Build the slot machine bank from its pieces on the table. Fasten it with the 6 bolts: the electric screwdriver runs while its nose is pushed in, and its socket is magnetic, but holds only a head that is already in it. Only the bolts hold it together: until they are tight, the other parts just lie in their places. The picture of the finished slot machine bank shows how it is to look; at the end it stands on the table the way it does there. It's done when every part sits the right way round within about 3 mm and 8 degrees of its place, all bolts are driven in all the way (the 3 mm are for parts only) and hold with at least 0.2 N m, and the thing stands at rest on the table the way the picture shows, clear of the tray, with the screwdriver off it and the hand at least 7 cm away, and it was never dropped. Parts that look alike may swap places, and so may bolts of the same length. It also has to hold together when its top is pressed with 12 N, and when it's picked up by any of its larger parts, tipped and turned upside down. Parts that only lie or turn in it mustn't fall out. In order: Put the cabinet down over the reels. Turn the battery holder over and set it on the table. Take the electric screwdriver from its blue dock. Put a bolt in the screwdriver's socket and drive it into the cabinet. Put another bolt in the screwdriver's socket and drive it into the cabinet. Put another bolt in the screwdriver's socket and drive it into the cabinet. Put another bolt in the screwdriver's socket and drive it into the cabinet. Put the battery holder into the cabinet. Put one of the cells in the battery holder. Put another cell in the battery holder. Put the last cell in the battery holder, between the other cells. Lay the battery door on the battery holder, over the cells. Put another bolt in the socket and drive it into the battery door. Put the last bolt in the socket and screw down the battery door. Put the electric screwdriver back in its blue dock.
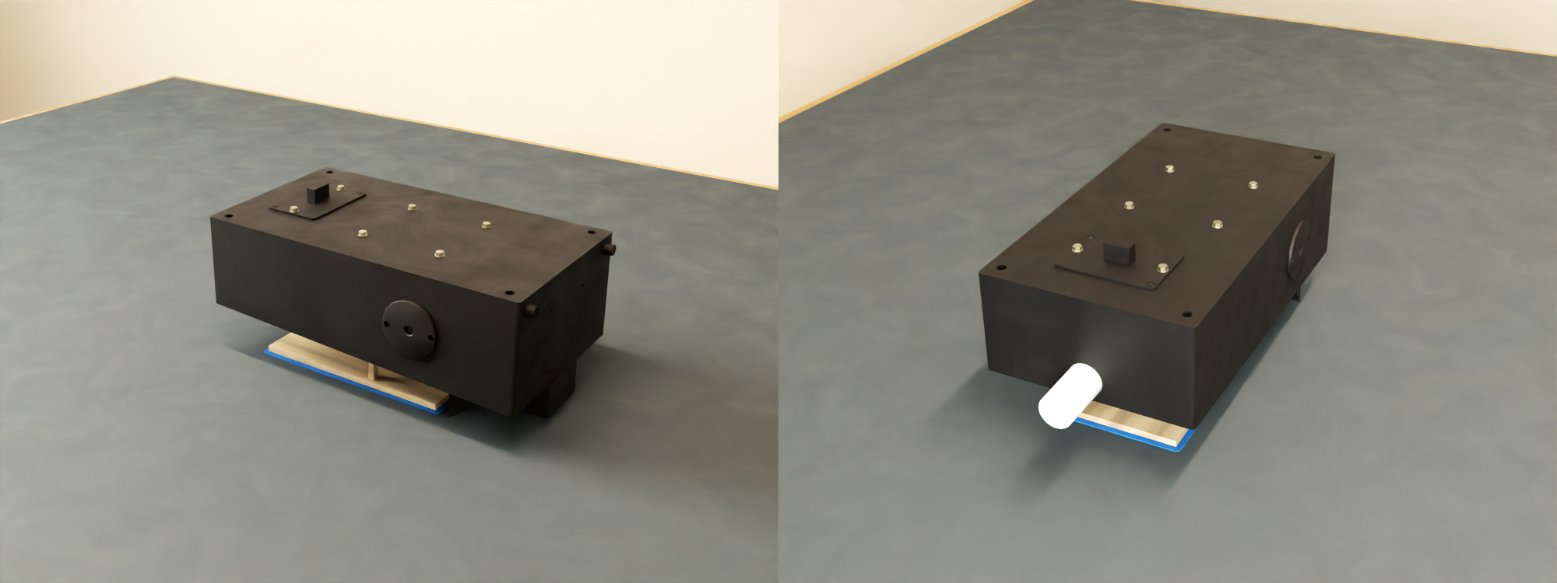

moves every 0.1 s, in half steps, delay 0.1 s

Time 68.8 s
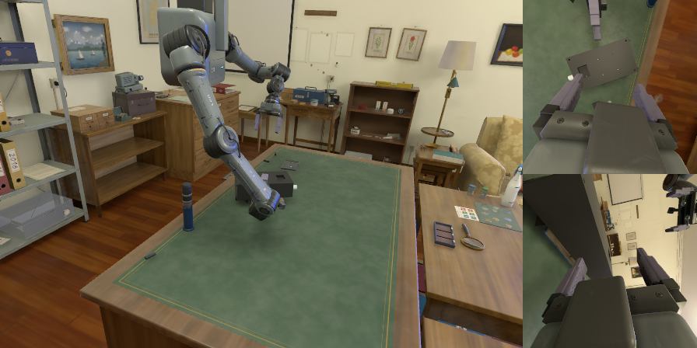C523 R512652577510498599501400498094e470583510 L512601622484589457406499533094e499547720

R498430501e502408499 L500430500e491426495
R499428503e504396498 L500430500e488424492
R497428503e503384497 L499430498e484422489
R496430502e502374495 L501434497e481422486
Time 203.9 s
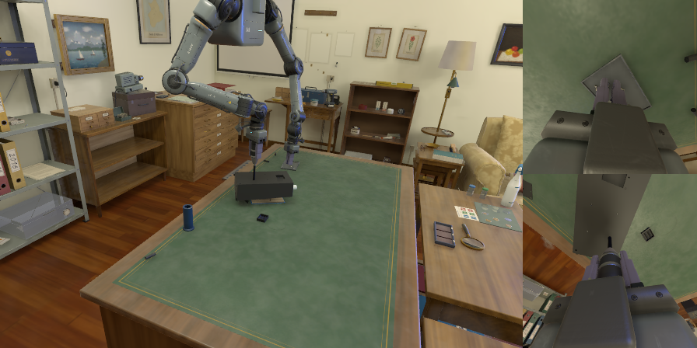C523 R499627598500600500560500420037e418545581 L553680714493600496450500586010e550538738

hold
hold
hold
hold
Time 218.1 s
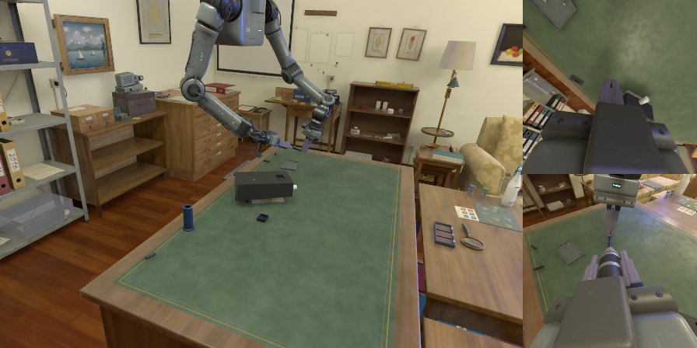C523 R538628651579537549558484420037e431552594 L566641667470595497550513414002e546545722

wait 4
L497502497
L497504497500500500500
L497502497501500497500
L497500499502500495500
L498498501505502491500
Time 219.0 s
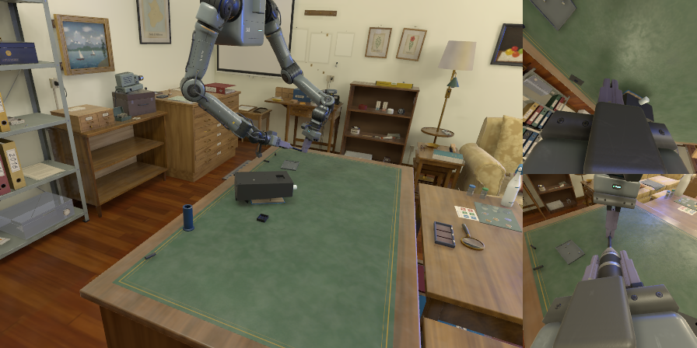C523 R539628651578538549558484420037e431552594 L565642666471596498550513414002e545545722

L499496498507502491500
L499496498505502491500
L500498500504502494500
R501500502497498497500 L498498501503500497500
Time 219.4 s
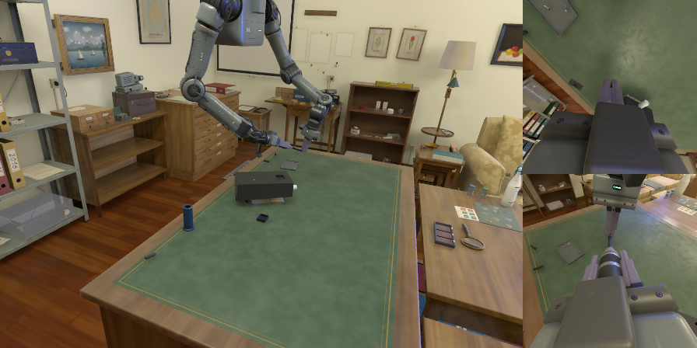C523 R538628651579537549558484420037e431552594 L565641666478598502550513414002e544546723

R502498499488494492500 L499498498501500497500
R502498499478490485500
R503500501466484477500
R503500501458480472500
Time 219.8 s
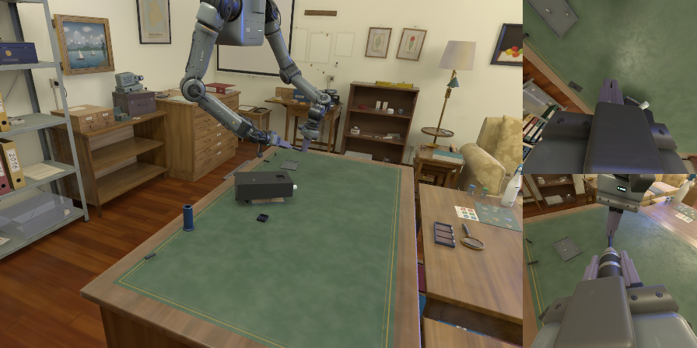C523 R538628651578537549560473425037e432552592 L565641666480598504550513414002e543546724

R502498499452478470500 L499498498
R500498500451476467500
R503500501451476467500 L497498499
R503500501452476469500 L497498499
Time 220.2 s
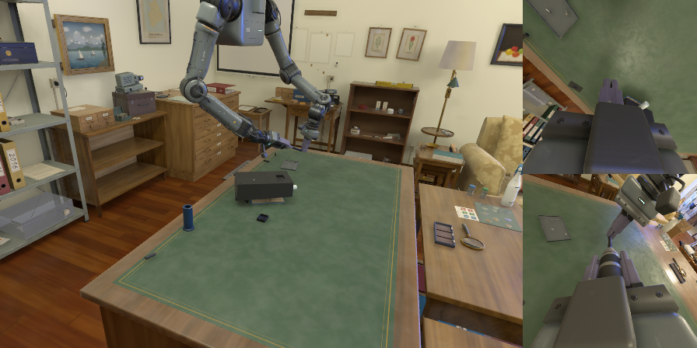C523 R538629650579537550560437451037e434552587 L565641666480598503550513414002e543546724

R503500501452476470500
R503500501458480472500
R503500501472486481500
R503500501488494492500 L497498499
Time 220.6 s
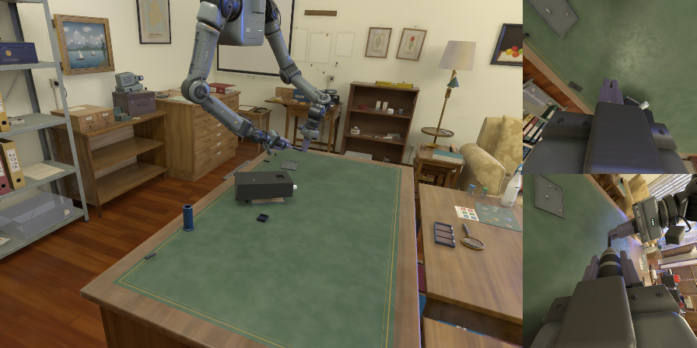C523 R538629650578537550548413488037e437553582 L565641666481598504550513414002e543546724

R503500501503502503500
R503500501513508510500 L497500499
R503500501518510512500 L497498499
R503500501519510514500
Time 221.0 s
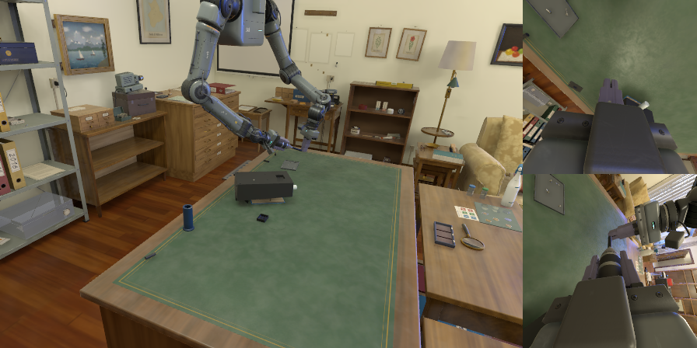C523 R538629650578537550548413489037e437553582 L565641666481598504550513414001e543546724

R503500501519510514500
R503500501519510514500
R503500501519510514500
R503500501516508511500
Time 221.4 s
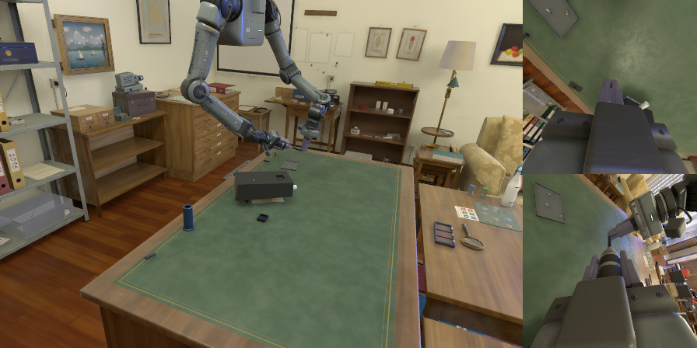C523 R538629650578537550554420474037e436553583 L565641666481598504550513414002e543546724

R503500501504504505500 L499500498
R503500501494498496500
R503500501488494492500 L497498499
R503498501484492489500
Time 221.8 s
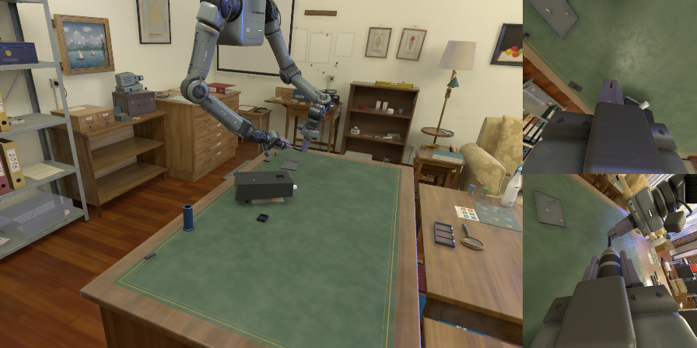C523 R538629650578537550556422470037e436553584 L565641666480598504550513414002e543546724

R503500501483494490500
R503500501485494491500 L497500499
hold
L499498498
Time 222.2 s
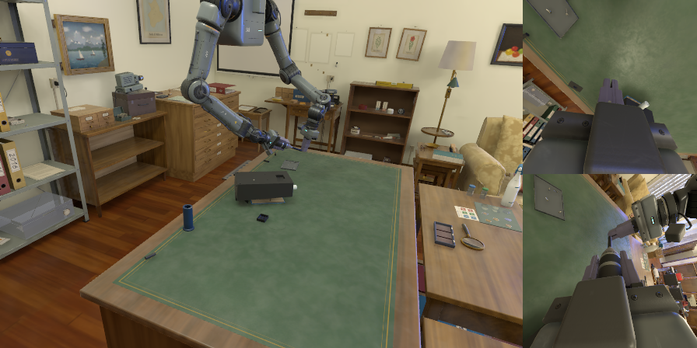C523 R538629650578537550551415483037e437553582 L565641666481598504550513414002e543546724

hold
hold
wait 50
L497502499498500501514
L497502499498500501508
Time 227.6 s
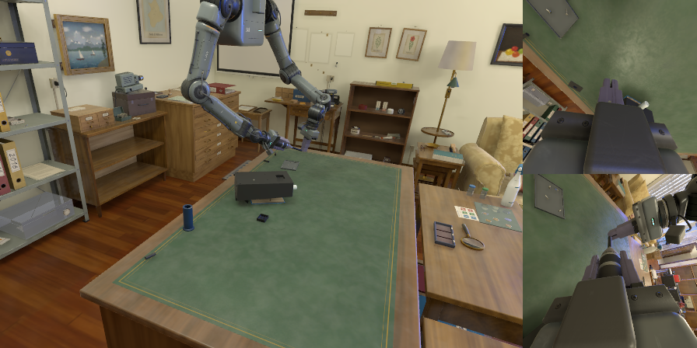C523 R538629650578537550550415484037e437553582 L565641666481598504550513414002e543546724

hold
hold
hold
hold
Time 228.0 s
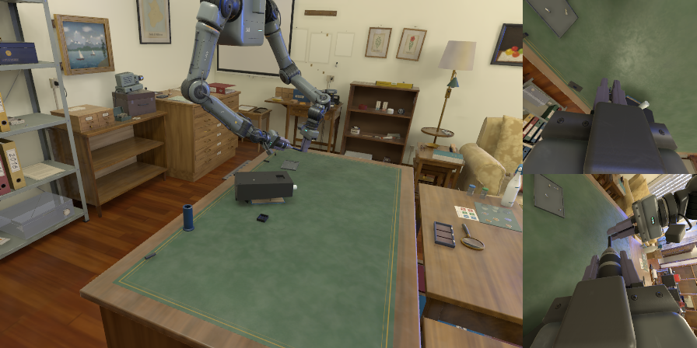C523 R538629650578537550550415484037e437553582 L565641666480598503550513414010e543546724

hold
hold
hold
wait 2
R493494494 L507504506
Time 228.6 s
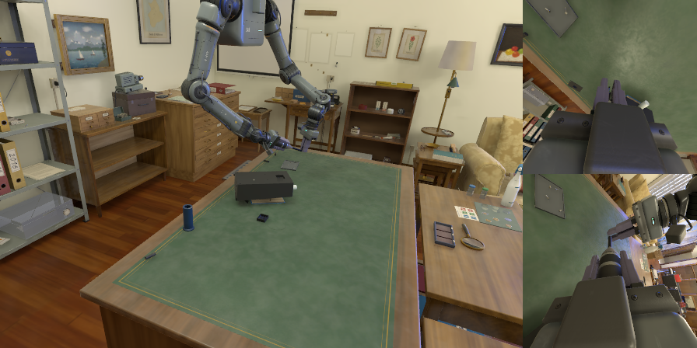C523 R538629650578537550551415484037e437553582 L565641666480598503550512414010e543546724

R481488486500502500500 L517510514
R474486470498506510500e460486487 L514516529504490498500
R477484456494512522500 L500524541506476498500
R472484440491520534500 L486532558507464495500
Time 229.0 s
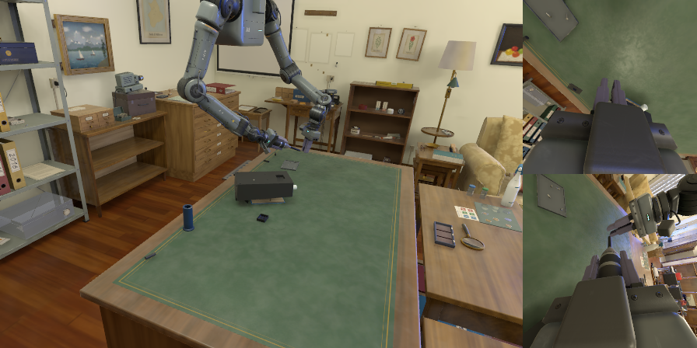C523 R535627647578540548553417483037e432551580 L567643669481598503552513416010e543546725

R470482426489526546500 L479538572509454490500e443508555
R470480419490526552500 L472542577509450490500e420514552
R469478418489526555500 L472544577509448490500e408516544
R470480419488524558500 L475544578509448490500e406512534
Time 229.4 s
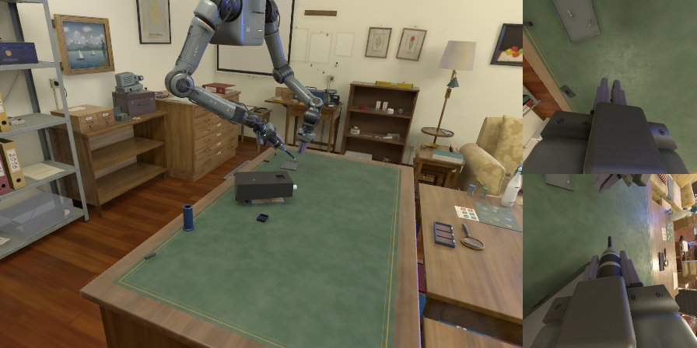C523 R528623631566568531575438477037e421545575 L563651684485599504577514438010e532548735

R468476420488522558500 L476544580509448490500e408508524
R471474423486518554500 L478540575506450489500e415504515
R474476429485516550500 L478536570506454489500
R475482432482516549500 L479536572506454489500e445498508
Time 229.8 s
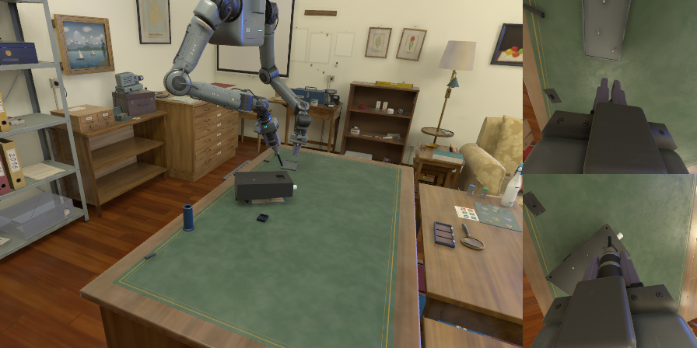C523 R521618614535593515590471468037e421545574 L558661701490599504596511474010e512550741

R474498435483514547500 L480538576506452489500e443502499
R476514449485510537500 L475542574504452489500
R487522475491504519500 L478546564504456489500e468502487
R499522492 L484544548503466492500e481508476
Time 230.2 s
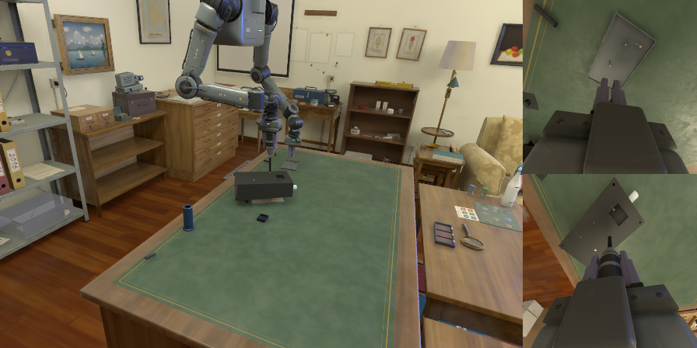C523 R515617601503600502592498460037e428551597 L554670718496600506599504510010e501550742

R500518500 L490536522500482496500
R501510502 L500526504
R503504501 L504516498
L499510498
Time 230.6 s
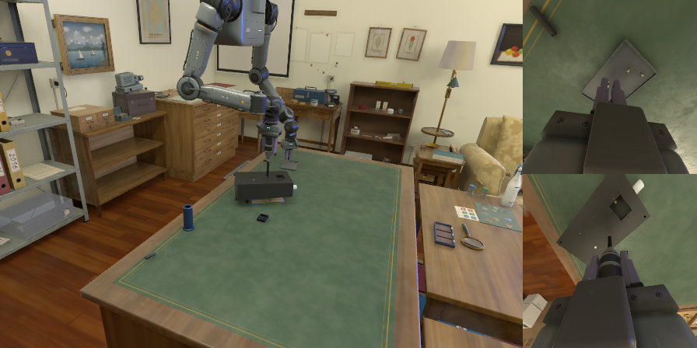C523 R515621600501600500592499460037e430552593 L552678725498600506596500526010e500551737

R501500502
L502502499
hold
hold
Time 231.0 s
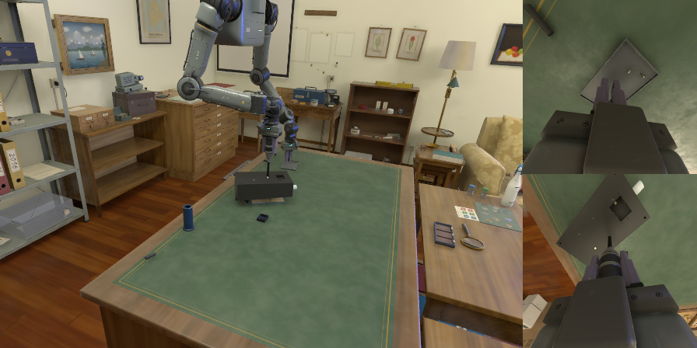C523 R515621600501600500592499460037e430552592 L552679725499600506597500526010e502552736

hold
hold
hold
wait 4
R500502500
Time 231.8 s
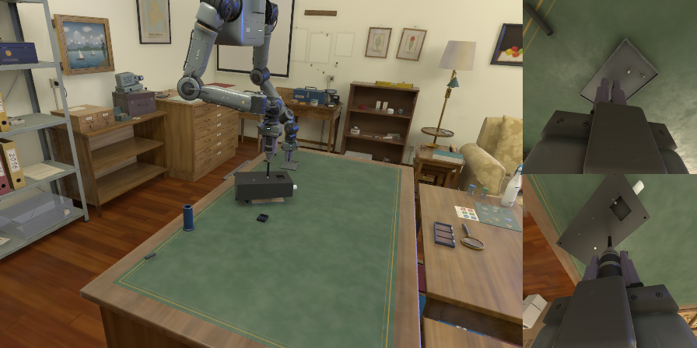C523 R515621600501600500592499460037e430552592 L552679724498600506597500526010e502552736

R499508503
R499508503
R500506500
R502504499
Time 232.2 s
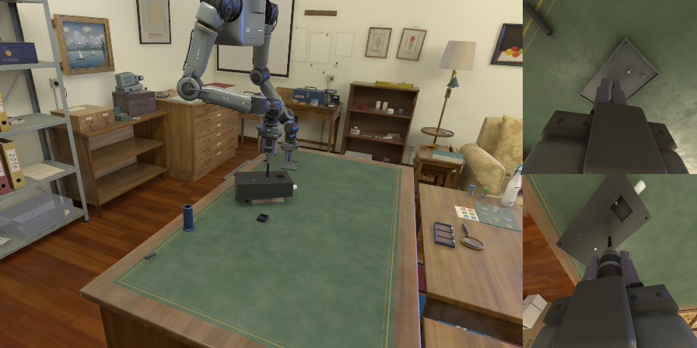C523 R515623600501600500592499460037e430552590 L552679724498600506597500526010e502552736

R501504502 L500500500
R501504502500500500500
hold
hold
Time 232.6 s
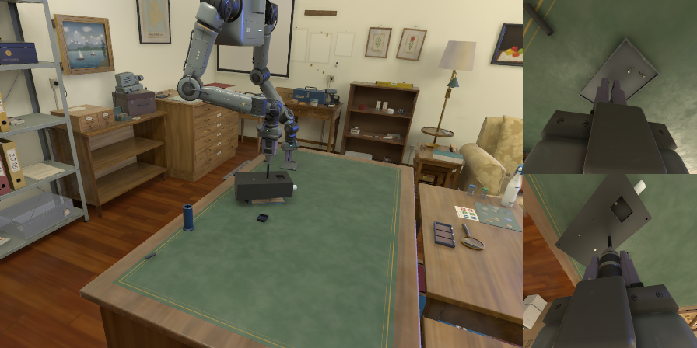C523 R515624600501600500592499460037e431552589 L552679724498600506597500526010e502552736

hold
hold
R500500500
R500504500
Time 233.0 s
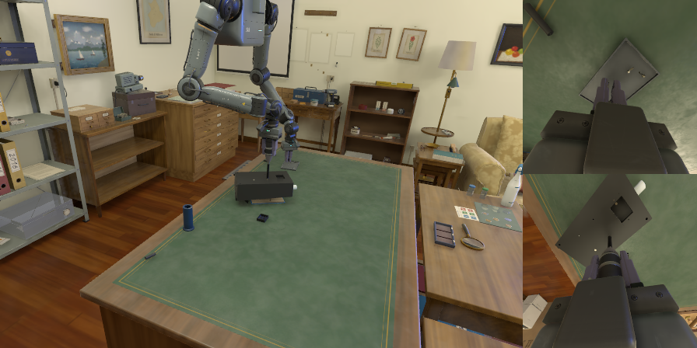C523 R515624600501600500592499460037e431552590 L552679725499600506597500526010e502552736

R500506500
R500506500
hold
R497506499
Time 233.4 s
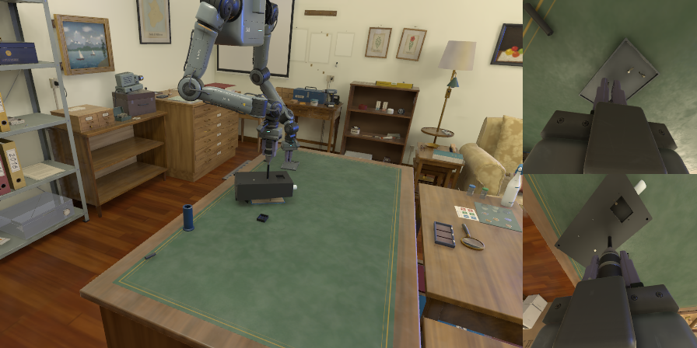C523 R515625600500600500592500460037e431552589 L552679724498600506597500526010e502552736

R497508499
hold
R498506501
hold
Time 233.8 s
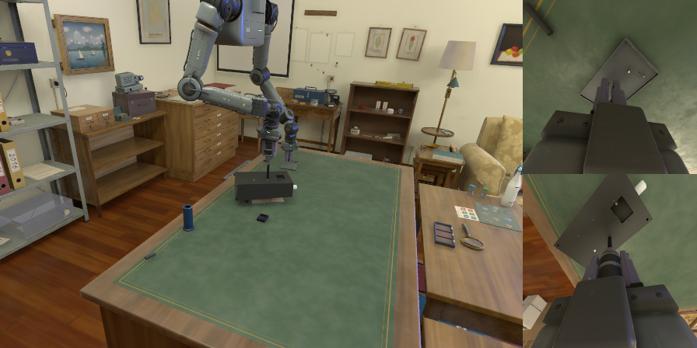C523 R515625600501600500592500460037e431552588 L552679724498600506597500526010e502552736

R498506501
hold
R498506501
R497508499
